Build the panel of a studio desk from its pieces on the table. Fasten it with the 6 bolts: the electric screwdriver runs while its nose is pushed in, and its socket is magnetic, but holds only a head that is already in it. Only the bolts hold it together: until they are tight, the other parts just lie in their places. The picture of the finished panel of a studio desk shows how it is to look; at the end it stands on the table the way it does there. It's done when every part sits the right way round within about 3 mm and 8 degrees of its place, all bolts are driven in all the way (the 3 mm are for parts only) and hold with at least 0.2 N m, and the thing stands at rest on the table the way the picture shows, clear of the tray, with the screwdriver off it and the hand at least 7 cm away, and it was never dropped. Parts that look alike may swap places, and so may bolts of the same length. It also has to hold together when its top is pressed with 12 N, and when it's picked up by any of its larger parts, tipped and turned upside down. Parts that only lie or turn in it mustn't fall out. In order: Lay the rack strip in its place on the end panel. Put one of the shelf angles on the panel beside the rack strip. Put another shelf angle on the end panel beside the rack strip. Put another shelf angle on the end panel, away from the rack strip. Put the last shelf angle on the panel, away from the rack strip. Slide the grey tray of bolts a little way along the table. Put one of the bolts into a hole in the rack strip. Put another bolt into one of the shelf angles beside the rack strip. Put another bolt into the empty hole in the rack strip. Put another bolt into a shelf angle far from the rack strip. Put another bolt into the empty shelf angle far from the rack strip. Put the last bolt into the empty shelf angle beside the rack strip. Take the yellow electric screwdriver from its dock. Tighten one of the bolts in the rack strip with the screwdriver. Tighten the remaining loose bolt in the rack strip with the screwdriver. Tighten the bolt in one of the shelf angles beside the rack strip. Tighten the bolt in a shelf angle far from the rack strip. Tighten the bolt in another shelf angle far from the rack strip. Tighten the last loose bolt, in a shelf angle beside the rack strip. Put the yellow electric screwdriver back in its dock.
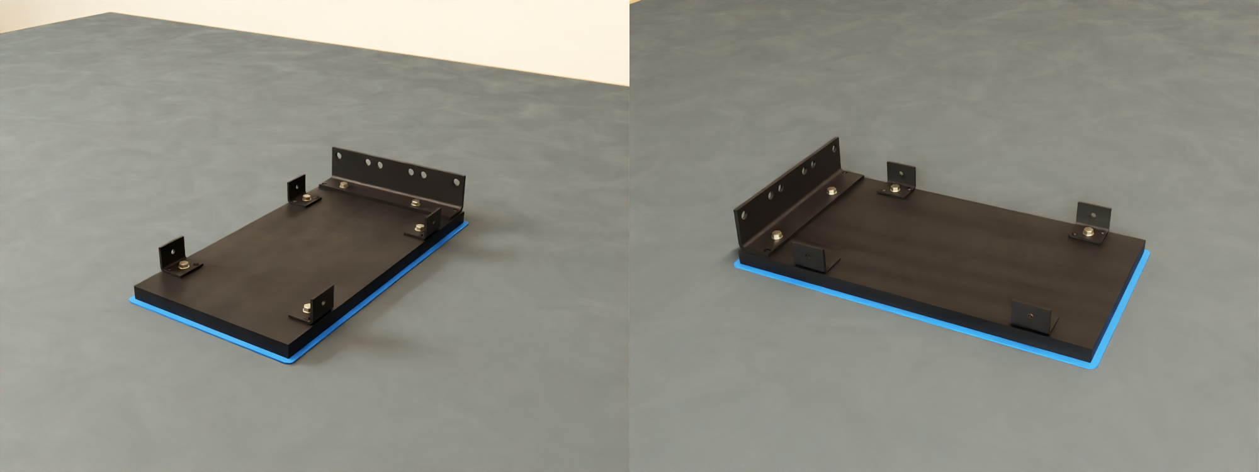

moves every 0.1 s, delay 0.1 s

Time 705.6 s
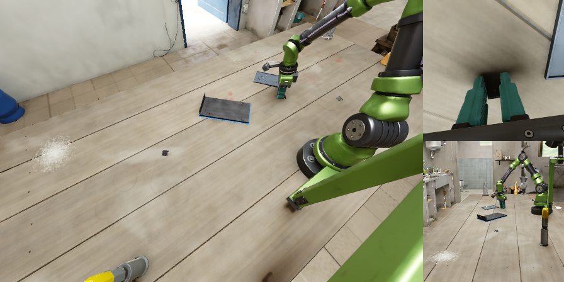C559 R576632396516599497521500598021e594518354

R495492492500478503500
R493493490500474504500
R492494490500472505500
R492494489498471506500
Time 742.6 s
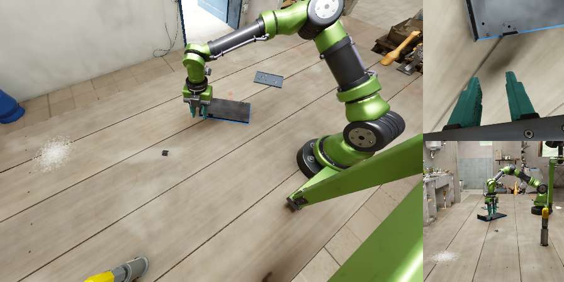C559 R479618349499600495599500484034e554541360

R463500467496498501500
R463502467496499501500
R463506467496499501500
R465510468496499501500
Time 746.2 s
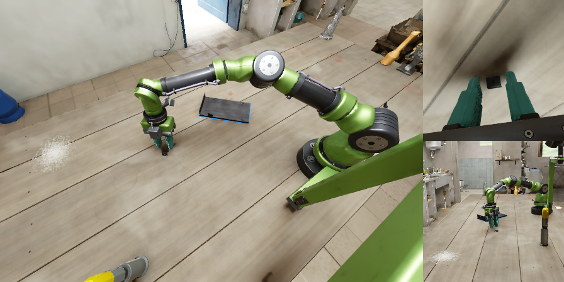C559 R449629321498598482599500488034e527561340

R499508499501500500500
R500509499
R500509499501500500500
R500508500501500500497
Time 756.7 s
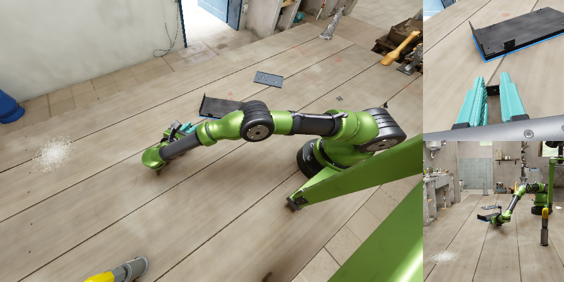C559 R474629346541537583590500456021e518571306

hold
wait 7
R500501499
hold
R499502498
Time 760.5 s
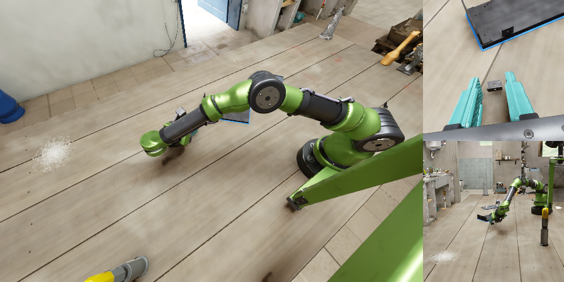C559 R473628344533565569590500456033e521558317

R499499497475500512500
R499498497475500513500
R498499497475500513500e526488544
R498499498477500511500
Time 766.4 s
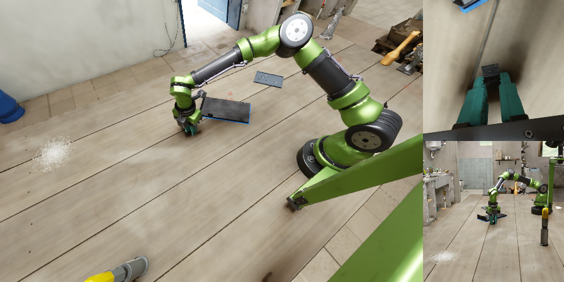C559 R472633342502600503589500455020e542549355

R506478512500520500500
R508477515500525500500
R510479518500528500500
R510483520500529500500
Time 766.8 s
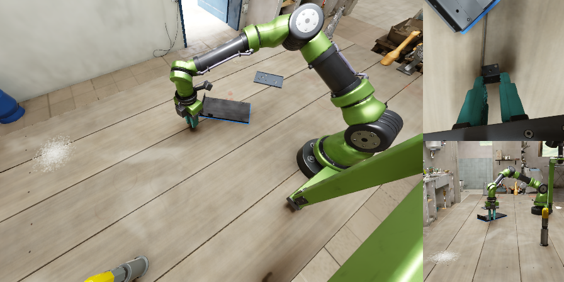C559 R474624347502600502574500432020e546544356

R510488521499529500500
R510492520499529501500e512496507
R510494519500529501500
R509496518500529500500
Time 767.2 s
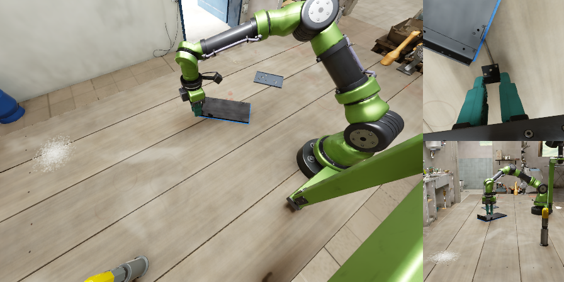C559 R478618356502600500537499407020e552540358

R509497519500529500500
R510498520500529500500
R510499520500529500500e510499506
R509499519501528500500
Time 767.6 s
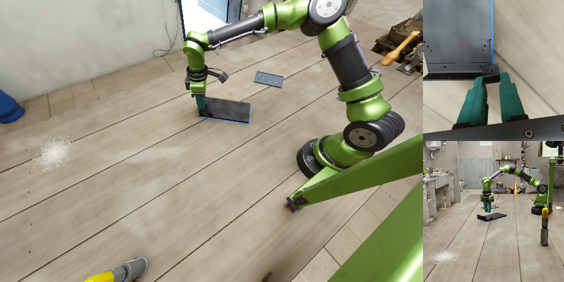C559 R482616364502600499494499400020e556538360

R509500518501528500500
R509500519500529501500
R509500519500529501500
R509500518500529500500
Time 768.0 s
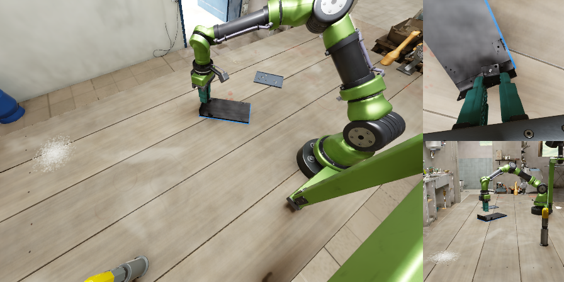C559 R486616373501600499452500412020e559537362

R509500518501529500500e506500504
R509501519501529500500
R510503519500529500500
R510503519500529500500
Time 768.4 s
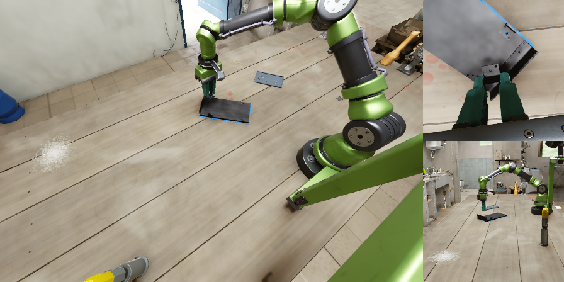C559 R490617381501600500419500442020e562537363

R510504520501529500500
R510506521501529500500
R510508520501528501500
R508510518500525501500e504507507
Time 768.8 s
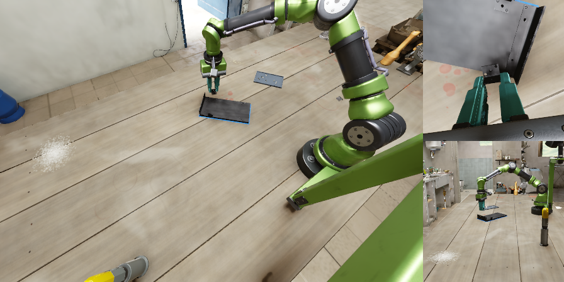C559 R494618390501600500402501483020e563537364

R506512514500521500500
R504513508500514500500
R502512503501507500500
R501509500501503500500
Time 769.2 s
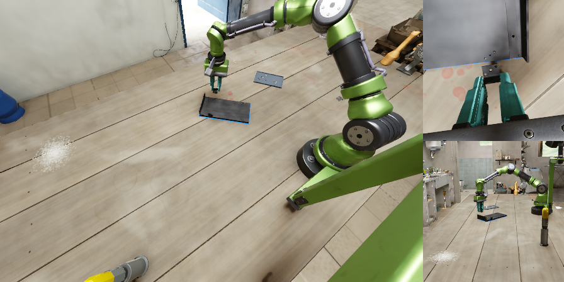C559 R497623396500600500401500514020e564540367

R499505499500502500500
R500502500
hold
R500500500
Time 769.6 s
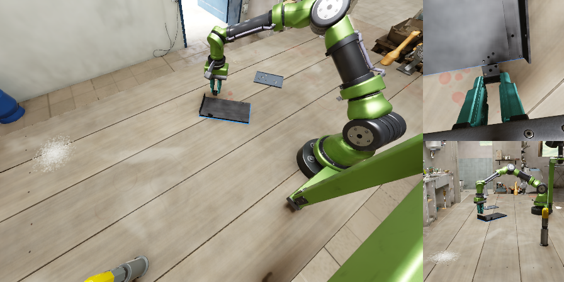C559 R497626396500600500402500518020e564541367

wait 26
R500501499
R500503497
R500505495
R500506494
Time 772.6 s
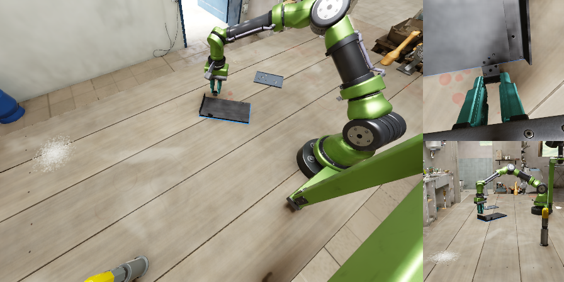C559 R497627395500600500402500518020e564541367

R499506495
R499506497
R500505499
R500503499
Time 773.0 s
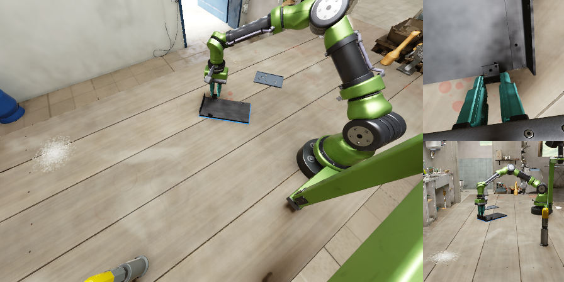C559 R497629393500600500402500518020e563541367

R500502499
R500501500
hold
hold
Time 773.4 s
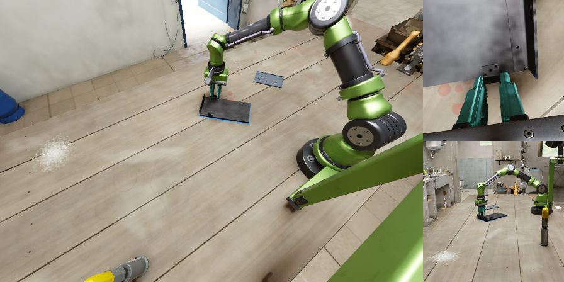C559 R497630393500600500402500518020e563541367

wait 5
R500501500
hold
R500502500
R500502500
R500502500
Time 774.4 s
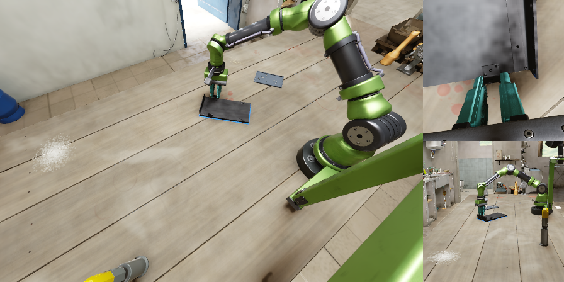C559 R497631393500600500402500518020e563542367

R500502500
hold
R500502499
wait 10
R500501500
R500501500500500500514
R500501500500500500508
hold
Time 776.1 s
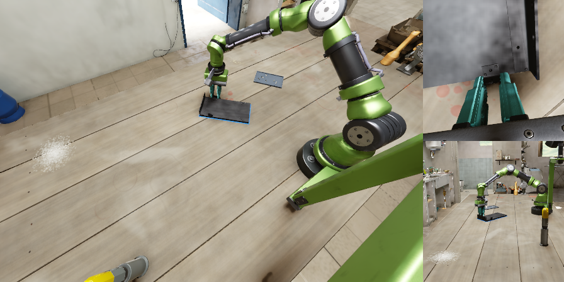C559 R497632393500600500402500518020e563542367

hold
hold
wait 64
R500499500
R500496500
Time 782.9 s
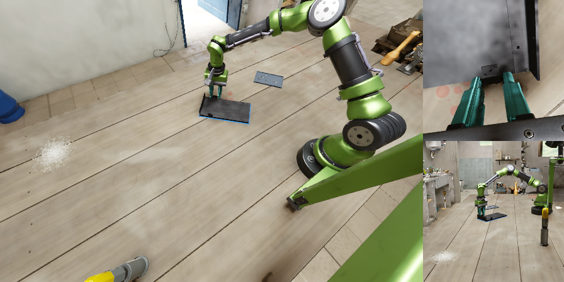C559 R497632393500600500402500518028e563542367

R500493499
R500490500
R500488500
R502488500
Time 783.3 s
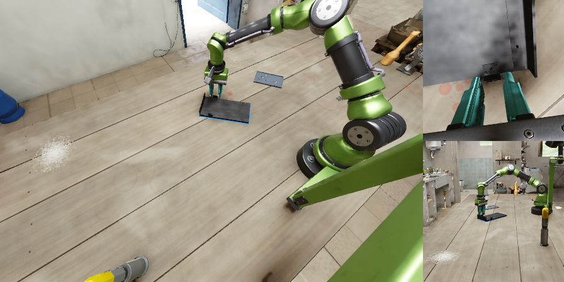C559 R497629393500600500402500518028e563541367

R506489501500498499506
R517489504500495499500e516491501
R528489506501492500500
R538489507501489500500
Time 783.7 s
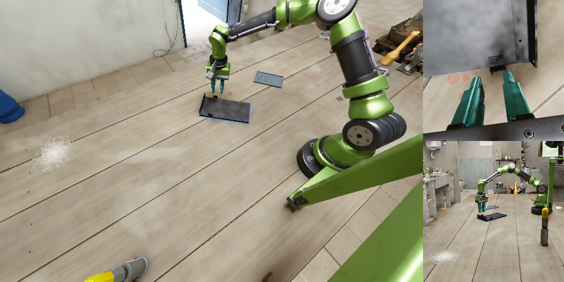C559 R500624394501600501401500514028e567537366

R545489507501487500500
R548492506501487500500
R549495505501486499500e538484493
R550496503500485499500
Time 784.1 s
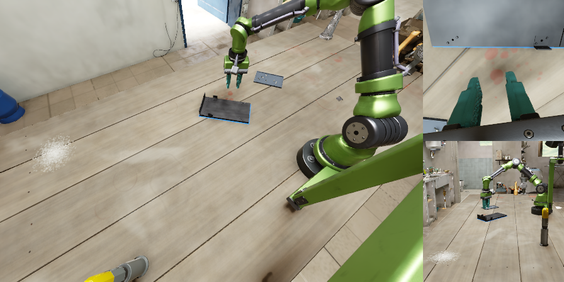C559 R519619397499600503400500496034e582528364

R550495502501485500500
R550496501501484500500
R551496502501484500500
R551496502501483500500
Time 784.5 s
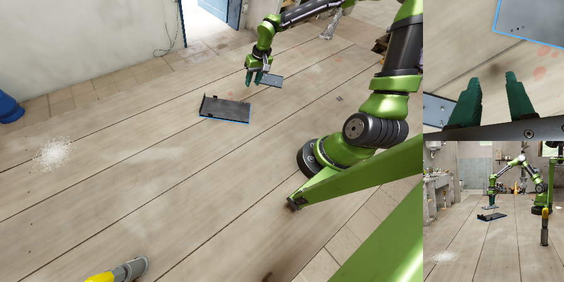C559 R541618398499600504404500473034e598522359

R549497502501482500500e521486476
R549498503501482500500e512485475
R550499504501481500500e508487476
R551500504501480501500
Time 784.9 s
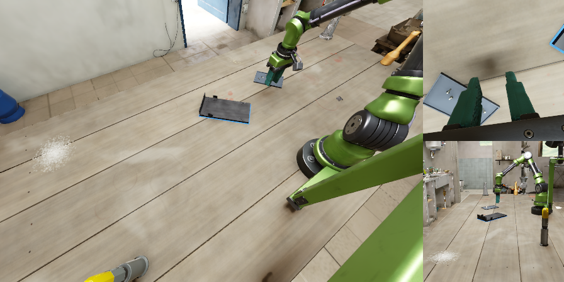C559 R563616400496600506414500448034e608516349

R550501504501479501500
R549501503501479500500
R549499502502478501500
R549499500501478501500
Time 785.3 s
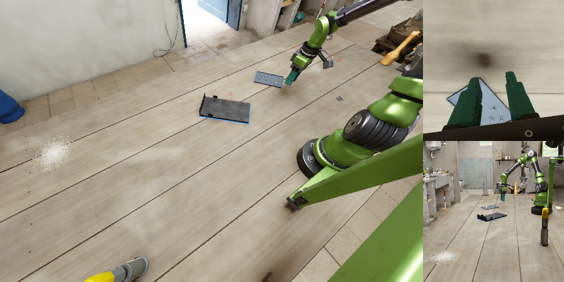C559 R585616402493600506434500425034e609511341

R549500499501478501500
R550501497501478501500
R550501494501478501500
R549502491501479501500
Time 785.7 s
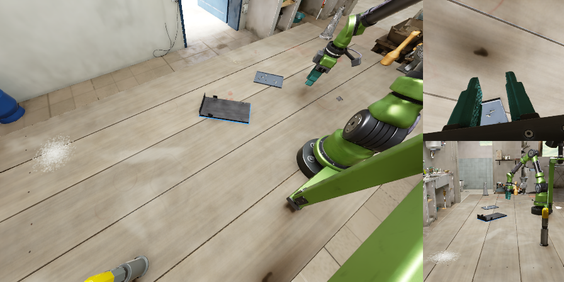C559 R607616402489599505461500408034e610511338

R549504488500479501500
R549505488500479501500
R549505489500479501500
R549507491500480501500
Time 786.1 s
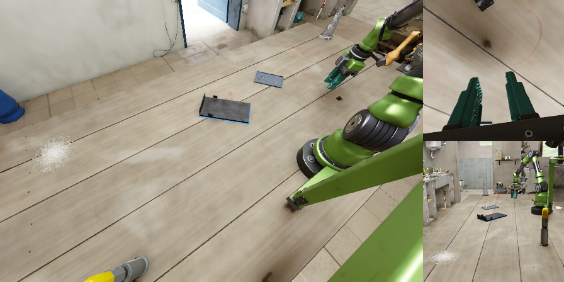C559 R629618398485599502491500400034e614512340

R547511494500482501500
R540513497500486501500e511517521
R532514498500489501500e508516520
R518515499500493500500
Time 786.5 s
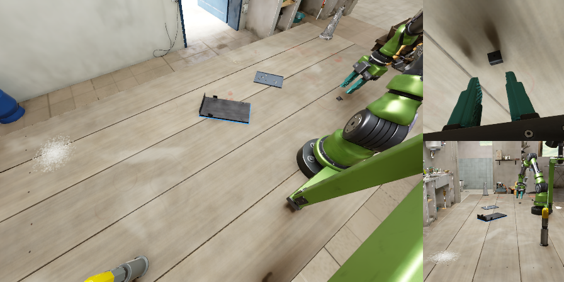C559 R649622395483599498517500402034e619519348

R507514499500496500500e502508510
R502510500
R500506501
Re497501503
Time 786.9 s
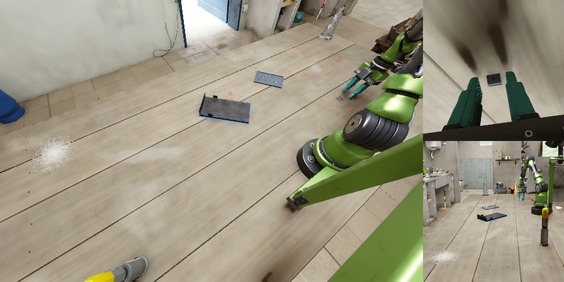C559 R654628395483598496525501403034e621523353

hold
hold
hold
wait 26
R500502500500500500497
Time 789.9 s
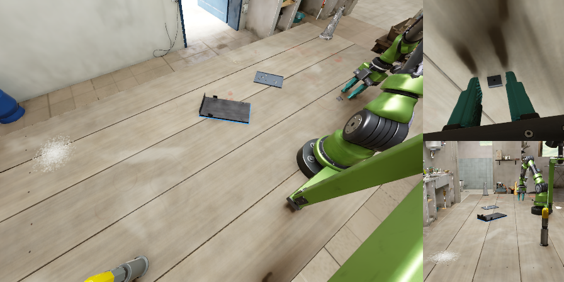C559 R654628395483598496525501403034e620523354

R499506500500499499496
R499509500500499499509
R499510501
R499509501
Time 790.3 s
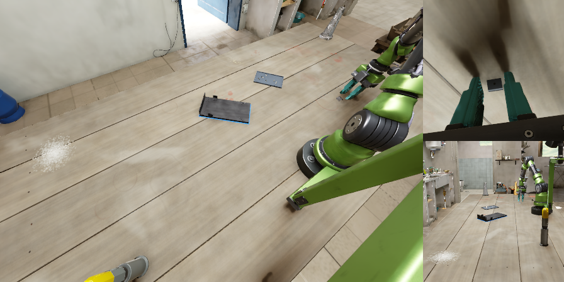C559 R653631395484599496526500403030e620524355

R500507500
R500505500500500500497
R500503500
R500502500
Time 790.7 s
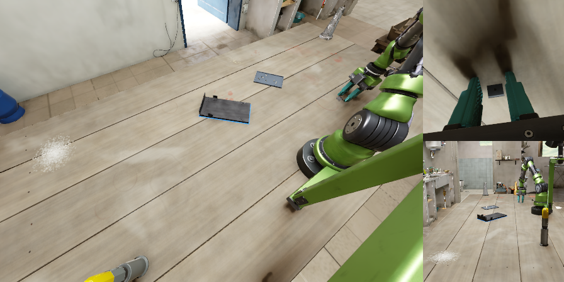C559 R653634395484599496525500403031e621525356

hold
hold
R500500500500500500497
hold
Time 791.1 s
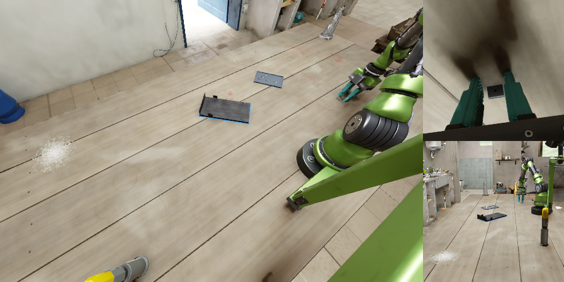C559 R653634395484599496525500403027e621526356

R500500500500500500497
R500500500
R500500500500500500497
hold
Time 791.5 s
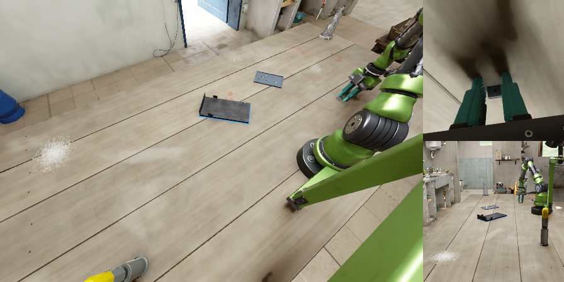C559 R653634395484599496525500403021e621526356

R500500500500500500497
hold
hold
R500500500500500500496
R500500500500500500509
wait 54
R500496500501502498500
R499491499501505495500e486491496
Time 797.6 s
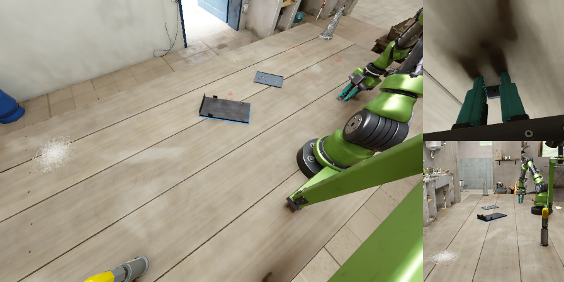C559 R653634395484599496525500403021e621526356

R496489497502509490500
R493490494502513486500
R491491492501516483500
R489492491500517480500
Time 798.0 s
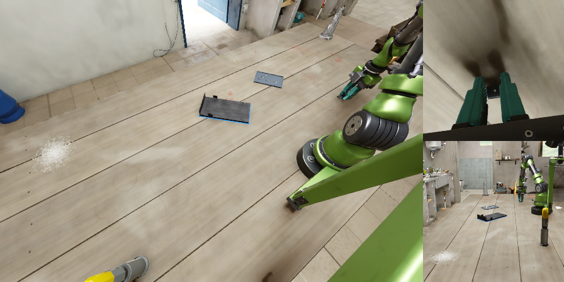C559 R652630394498600500512501401021e612520353

R488494491499518479500
R488494491497519480500
R488495490496520480500e443512512
R488495490495520480500
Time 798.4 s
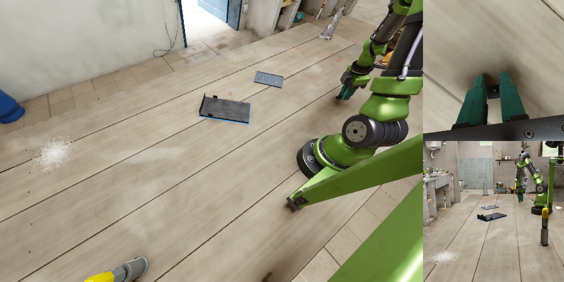C559 R647627390527596496486500401021e593517352

R488495491493519480500
R488496491492519480500
R488498490490519481500
R488499490489519482500
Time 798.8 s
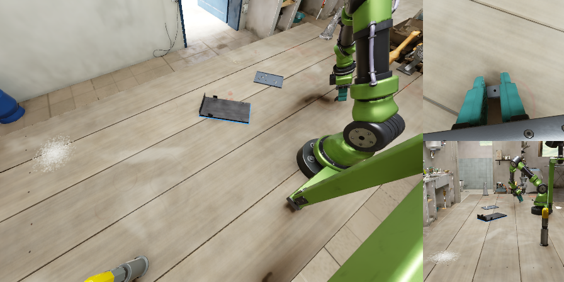C559 R642625385551583476457500410021e568528358

R488499490488519483500
R488500490487519484500
R488501491485519486500
R487502493485518487500
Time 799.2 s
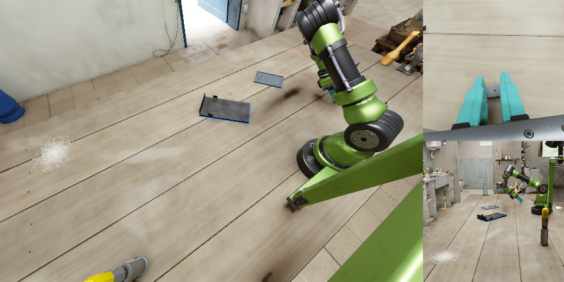C559 R637624381559561447433501426021e557546366

R487505499487515490500
R489509505491511493500
R491509507495506496500
R494505507498502499500
